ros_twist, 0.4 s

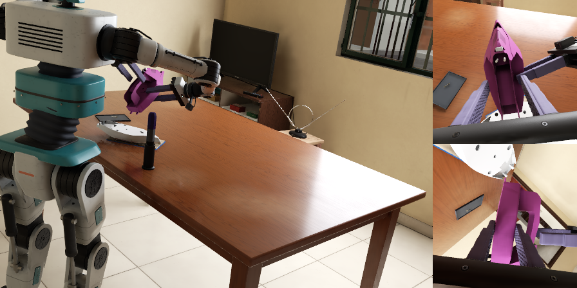R 542 -89 191, -1 96 -28, -60 22 77, 39. L 507 -28 255, 64 -27 -71, -23 -96 15, 64. Base. Camera -1373 -1059 726, 90 31 -32, 36 -93 12

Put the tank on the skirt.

right_twist: {linear: {x: 0.000, y: 0.000, z: 0.000}, angular: {x: 0.00, y: 0.00, z: 0.00}}
right_gripper: {position: 0.030}
left_twist: {linear: {x: 0.040, y: -0.014, z: -0.041}, angular: {x: -0.02, y: -0.01, z: 0.00}}
left_gripper: {position: 0.051}
cmd_vel: {linear: {x: 0.000, y: 0.000}, angular: {z: 0.000}}
